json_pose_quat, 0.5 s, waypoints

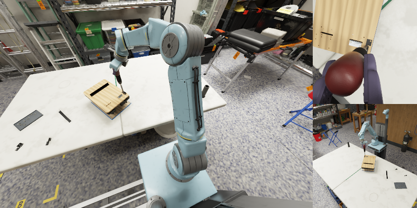R 621 192 307, 26 39 -88, 84 -54 0, 34. Base. Camera 11 159 674, 59 -21 -78, -34 -94 0
{"arm": {"position": [0.621, 0.192, 0.307], "rotation": [0.116, -0.852, -0.463, -0.213], "gripper": 0.034}, "base": [0.000, 0.000, 0.000]}

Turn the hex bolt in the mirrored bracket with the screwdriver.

{"arm": {"position": [0.622, 0.192, 0.307], "rotation": [0.102, -0.852, -0.467, -0.213], "gripper": 0.026}}
